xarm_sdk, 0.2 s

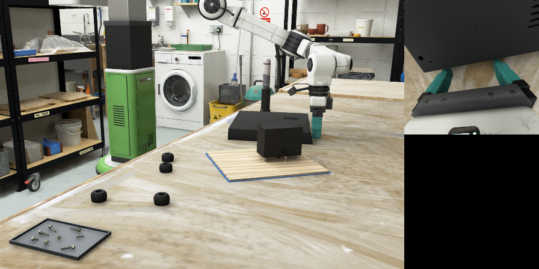R 812 -179 24, 1 0 -100, -24 97 0, 94. Base. Camera 1096 -1578 375, -44 86 -26, 89 46 0
arm.set_servo_cartesian([811.5, -179.5, 24.2, -179.9, 0.4, -166.3])
arm.set_gripper_position(850)
base.move(0.0, 0.0, 0.0)

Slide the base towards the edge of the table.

arm.set_servo_cartesian([783.4, -199.0, 24.8, -179.8, -0.1, -172.3])
